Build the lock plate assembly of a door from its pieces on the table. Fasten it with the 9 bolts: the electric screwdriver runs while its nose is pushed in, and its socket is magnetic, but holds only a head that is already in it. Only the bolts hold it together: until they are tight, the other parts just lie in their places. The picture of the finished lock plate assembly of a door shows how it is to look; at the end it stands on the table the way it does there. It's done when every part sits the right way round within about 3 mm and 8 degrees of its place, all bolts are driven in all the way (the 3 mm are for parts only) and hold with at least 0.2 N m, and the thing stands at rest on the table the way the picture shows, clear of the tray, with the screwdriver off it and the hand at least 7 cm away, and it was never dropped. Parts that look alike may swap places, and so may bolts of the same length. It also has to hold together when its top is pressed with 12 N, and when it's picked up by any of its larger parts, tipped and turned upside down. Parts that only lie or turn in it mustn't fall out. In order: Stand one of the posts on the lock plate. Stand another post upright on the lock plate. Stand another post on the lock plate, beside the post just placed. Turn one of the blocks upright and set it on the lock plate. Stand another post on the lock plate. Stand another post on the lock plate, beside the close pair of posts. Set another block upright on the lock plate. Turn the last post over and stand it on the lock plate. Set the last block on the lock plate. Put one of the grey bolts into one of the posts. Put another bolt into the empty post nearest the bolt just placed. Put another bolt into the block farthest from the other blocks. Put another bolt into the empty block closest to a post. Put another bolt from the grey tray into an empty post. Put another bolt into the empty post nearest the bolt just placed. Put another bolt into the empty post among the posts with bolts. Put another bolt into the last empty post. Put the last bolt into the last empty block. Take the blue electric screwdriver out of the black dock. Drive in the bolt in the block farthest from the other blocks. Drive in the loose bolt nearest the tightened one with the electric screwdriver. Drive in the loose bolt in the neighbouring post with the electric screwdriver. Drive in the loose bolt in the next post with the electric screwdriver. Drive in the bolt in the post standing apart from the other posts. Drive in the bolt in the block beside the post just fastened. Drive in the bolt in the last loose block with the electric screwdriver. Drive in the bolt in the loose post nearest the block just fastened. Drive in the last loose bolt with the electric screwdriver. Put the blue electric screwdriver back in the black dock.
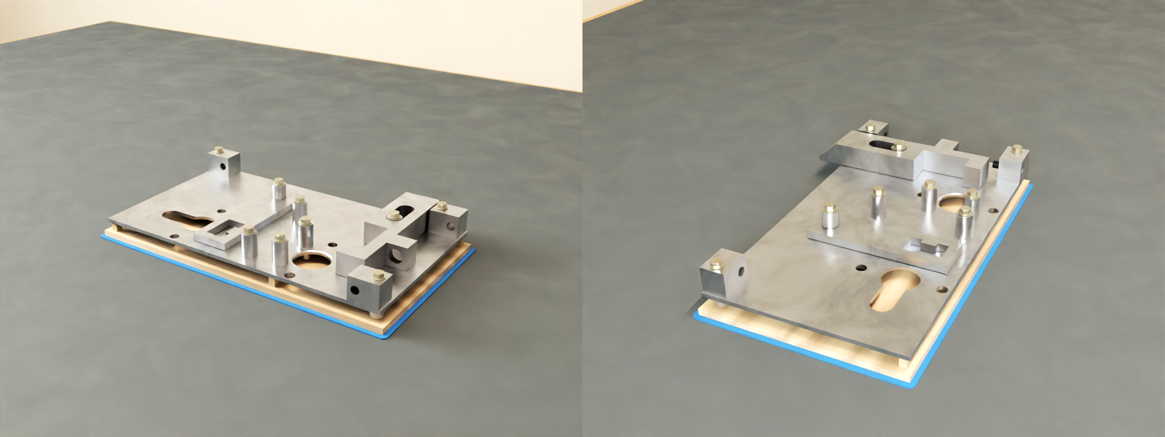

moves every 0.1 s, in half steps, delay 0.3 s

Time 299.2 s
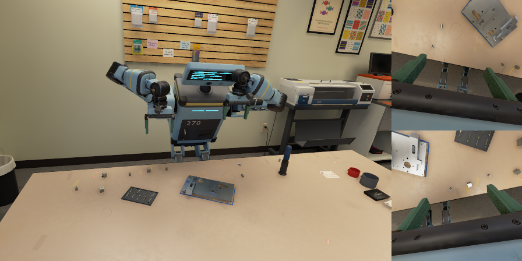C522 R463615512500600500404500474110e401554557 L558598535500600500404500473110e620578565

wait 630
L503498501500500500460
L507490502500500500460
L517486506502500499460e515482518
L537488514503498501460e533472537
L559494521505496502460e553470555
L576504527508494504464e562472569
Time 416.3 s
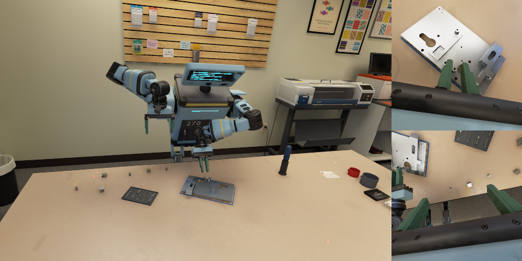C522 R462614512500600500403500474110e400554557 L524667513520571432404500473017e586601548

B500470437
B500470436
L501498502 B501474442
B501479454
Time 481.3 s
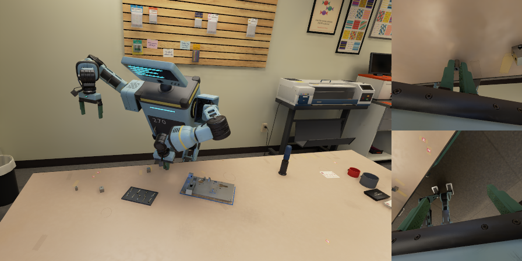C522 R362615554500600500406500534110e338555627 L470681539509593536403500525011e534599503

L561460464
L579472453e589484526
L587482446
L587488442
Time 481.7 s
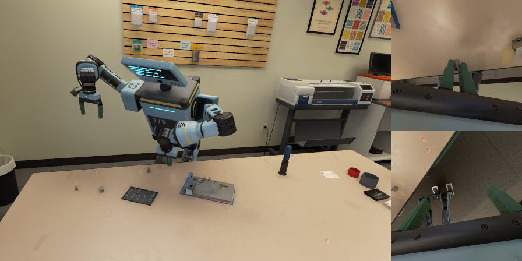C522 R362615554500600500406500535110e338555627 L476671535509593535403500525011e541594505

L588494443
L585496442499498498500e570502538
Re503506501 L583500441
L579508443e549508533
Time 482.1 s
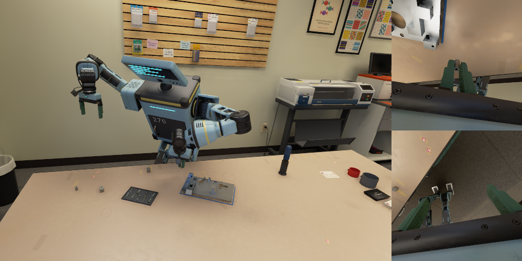C522 R362615554500600500406500535110e338554627 L494668523509593536403500525011e560593511

L575516448
L563516453500500500500
L554526467
L537524480
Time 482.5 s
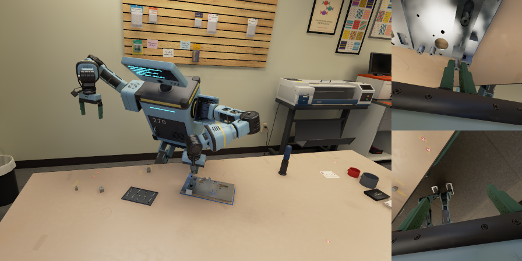C522 R362614554500600500406500534110e338555627 L512668511509593536403500524011e574595520

L521522492
L507514497
L502506499
hold
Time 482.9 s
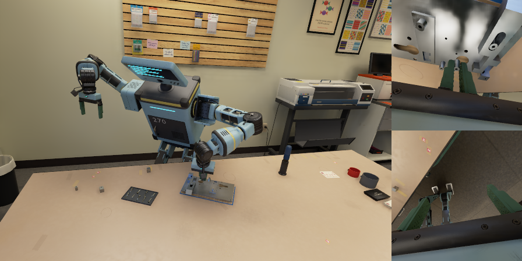C522 R362615554500600500406500534110e338554627 L522673505509593537403500524011e579598523

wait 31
L499504498498500501500
L497508499499500503500
L498512501
L498512501
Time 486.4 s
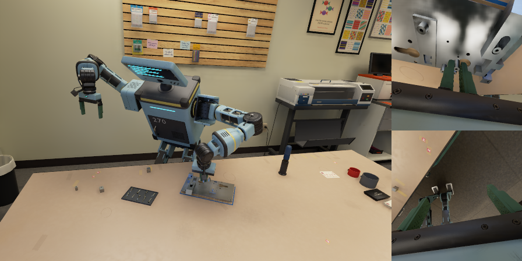C522 R362615554500600500406500534110e338554627 L523674505509593536403500524011e579598524

L497508499
L497504499
L500504500
L501504502
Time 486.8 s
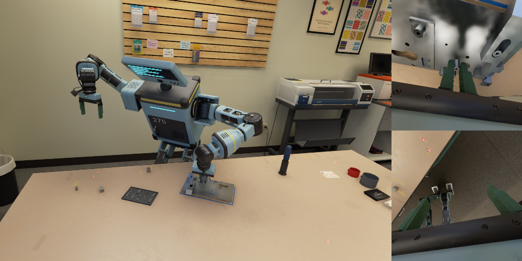C522 R362615554500600500406500534110e338554627 L522677505508593536403499524011e579599523

hold
L498502501
L500500500
hold
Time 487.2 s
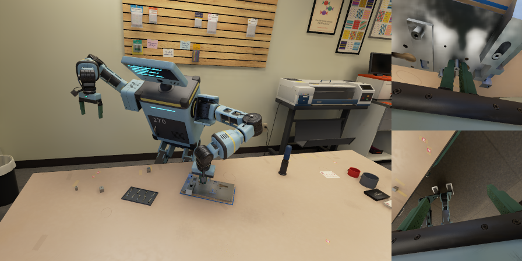C522 R362615554500600500406500534110e338554627 L522678505508593536403499524011e579599523

hold
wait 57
L500500500500500500515
L500500500500500500506
hold
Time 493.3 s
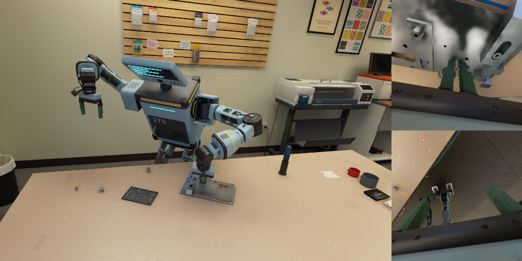C522 R362615554500600500406500534110e338554627 L522678505508593536403499524011e579599523

hold
L500496500
L501484502
L495470504498496501500
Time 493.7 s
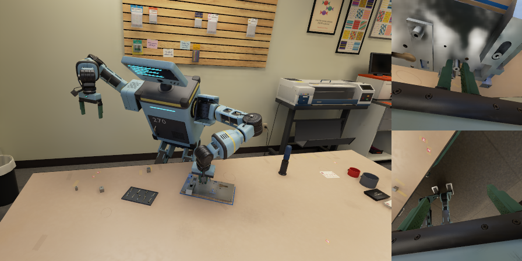C522 R362615554500600500406500534110e338554627 L522678505508593536403499524017e579599523

L481460507494488500500
L466460511489478500519
L450470515484462502500
L440480516477452502500
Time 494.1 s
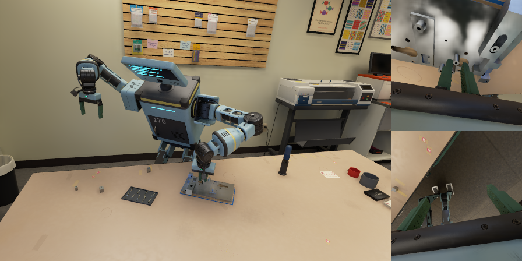C522 R362615554500600500406500534110e338554627 L521673505507593535402499521017e580599524

L439486521474446499500
L439490521475446497500e484482487
Re500500500 L441494518476446494500
L440496516476444492500e452476463
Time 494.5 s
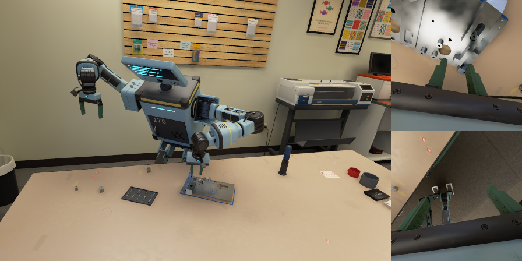C522 R362615554500600500406500534110e338554627 L510667508498598522400499492036e581597525

Re500506500 L439494521477444489500
L438488521478446487500e413464450
L443498524481444484500
L439496519480444482500
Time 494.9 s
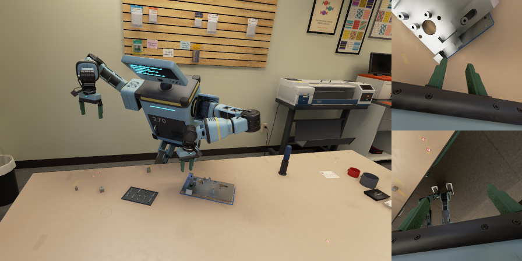C522 R362614554500600500406500535110e338553627 L497665512498600502412499453036e574593520

L439506521484444480500
L438506521486444480500e362484469
L440504523488446479500
L442502522489446476500
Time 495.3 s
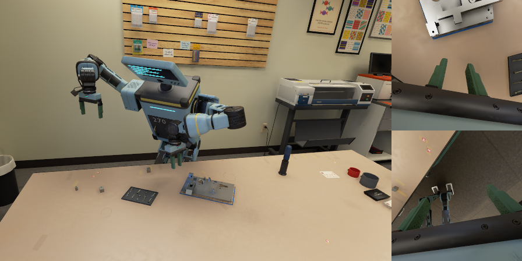C522 R362614554500600500406500534110e338554627 L484665517512599489437499422036e552587509

L442504522493446475500
L439508521495446476500
L435508520497446475500
L435508520501446474500
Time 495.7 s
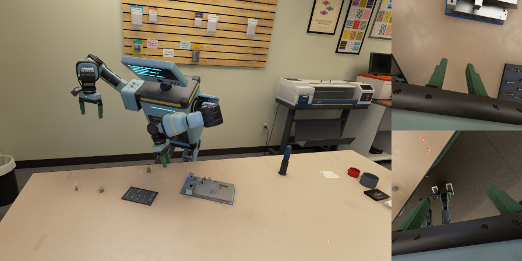C522 R362615554500600500406500534110e338554627 L471666522533594490474499404036e524585504

L436512522503446475500
L438518523504450477500e421536523
L444522521504458482500
L455522517504470488500
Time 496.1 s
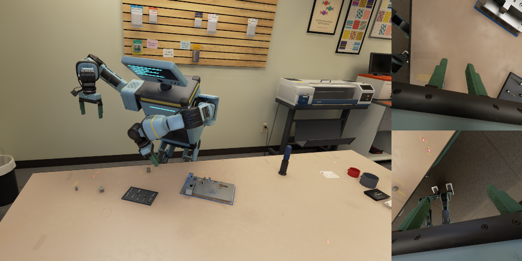C522 R362615554500600500406500534110e338554627 L457668526551586507514500401036e501590507

L471524509502486495500
L486522503502496499500
L496512500
hold
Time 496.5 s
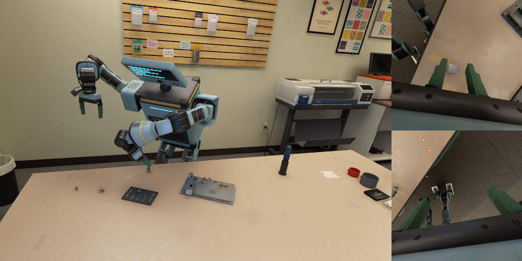C522 R362614554500600500406500534110e338555627 L446672531557578525541499409036e486599511

hold
hold
L500500500
hold
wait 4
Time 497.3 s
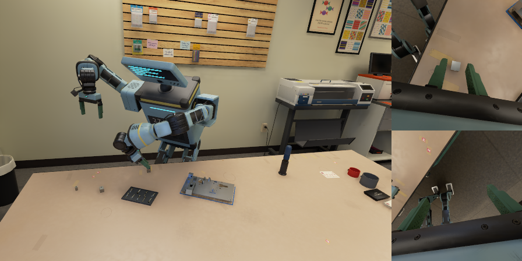C522 R362615554500600500406500534110e338555627 L445674531557578526541500409036e485601512

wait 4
L500500500500500500494
L500504500
L499506498
L497510499
L498514501
L499518503
L500520500
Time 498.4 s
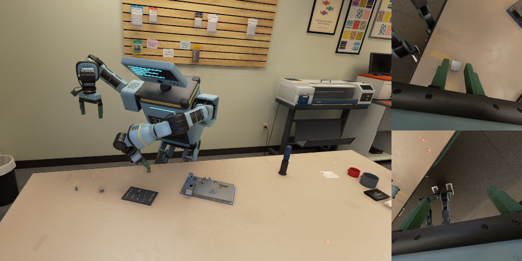C522 R362615554500600500406500535110e338555627 L445675531557578526541500409030e484602512

L502518499
L502514499
L499510498
L499508498
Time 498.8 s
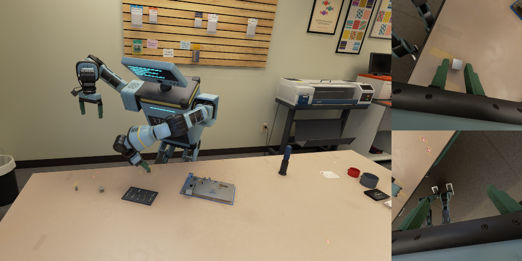C522 R362615554500600500406500534110e338555627 L444679531557578526541500409030e484604513

hold
L500502500
L500502500500500500480
hold
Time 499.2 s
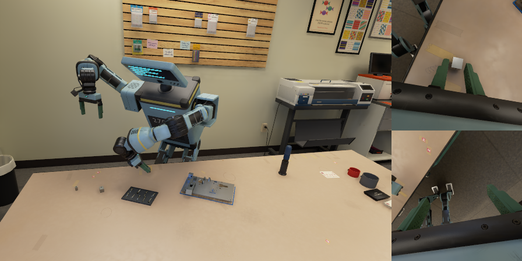C522 R362615554500600500406500534110e338555627 L444681530557578526541500409030e483606513

L500500500
hold
hold
hold
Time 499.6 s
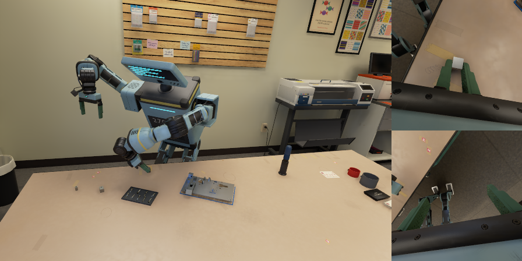C522 R362615554500600500406500534110e338555627 L445682530557578526541500409018e483606513

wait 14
L500492500
L500480500
L501470487498500501500
L505468468497502503500
L525468452496506512500
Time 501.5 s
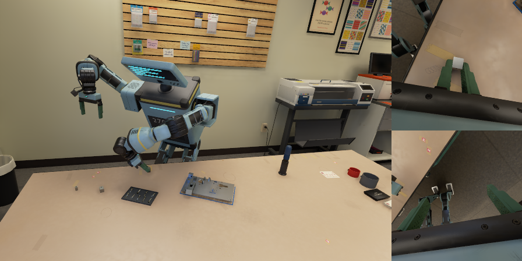C522 R362615554500600500406500534110e338555627 L445680530557578526541500409018e483606513

L551468442493510520500
L569474440489512528500
L576482441487514533500e628448471
L580486446488516537500
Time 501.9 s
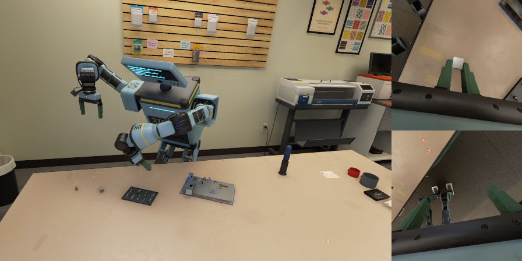C522 R362615554500600500406500535110e338555627 L448674523553582522539500408018e488600510

L582486452490516536500
L587488459492516535500
L588484461490516536500
L588488462493516537500
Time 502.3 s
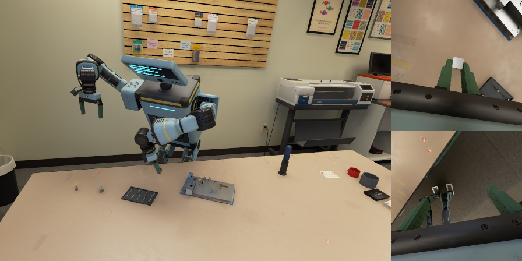C522 R362615554500600500406500535110e338553627 L465670510532594509528500404018e515590504

L588492461494516536500e662514555
Re500504500 L586494461494516536500
L585494466495516538500
L585494464497514537500
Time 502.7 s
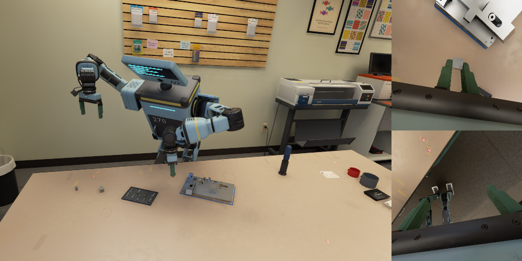C522 R362615554500600500406500534110e338553627 L484667502505600500516500401018e550589508

L590504466499514537500
L588498462499516537500
L590500466499516537500
L587502469501516536500
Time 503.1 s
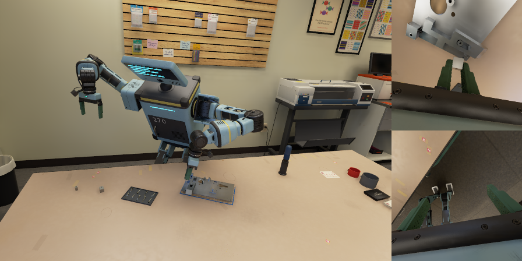C522 R362615554500600500406500535110e338554627 L502666494478597499505500400018e580595525

L582502469503516535500
L582504469503516535500
L585506470503516535500
L588510471504516535500
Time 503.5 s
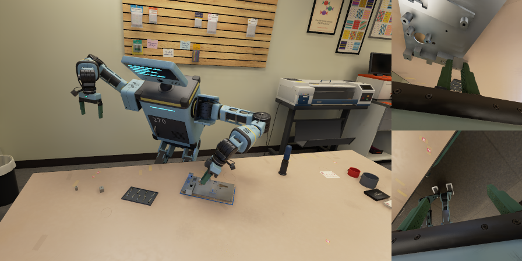C522 R362615554500600500406500534110e338554627 L522666487452588503493500400018e595602543

L585514470506514532500
L575516472505512524500
L563518474503508518500
L542520482502506510500
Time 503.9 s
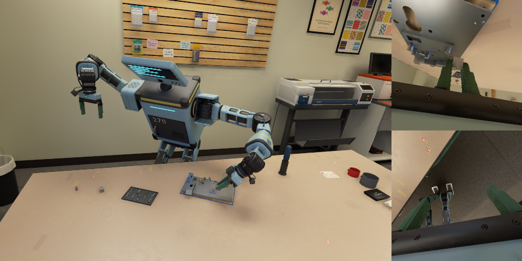C522 R362615554500600500406500534110e338554627 L541668481432572513482500402018e597605546

L524522491e482502475
L509514496
hold
L500502500500500500500
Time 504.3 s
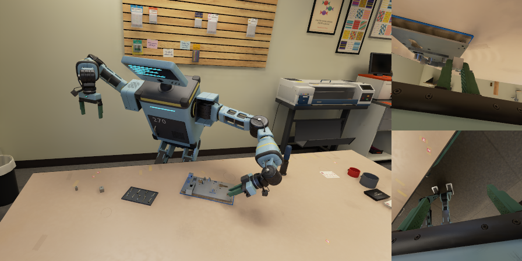C522 R362615554500600500406500534110e338554627 L552672476425563518476500403018e592607538

hold
hold
L500500500
hold
